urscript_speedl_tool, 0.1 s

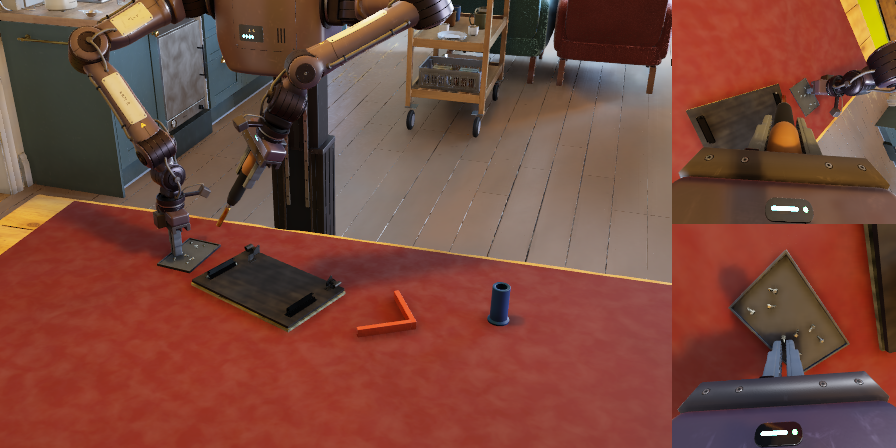R -410 987 1764, 0 100 -1, 53 -1 -85, 6. L -203 712 1601, -48 87 15, -42 -37 83, 34. Base. Camera 1007, 0 46 89, 100 1 0

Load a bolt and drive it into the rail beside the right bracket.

speedl(in_tool([0.002, 0.001, 0.015, 0.00, 0.00, 0.00]), a=5) # right
rq_move(236) # right
speedl(in_tool([0.000, 0.000, 0.000, 0.00, 0.00, 0.00]), a=5) # left
rq_move(255) # left
set_base([0.000, 0.000, 0.00])
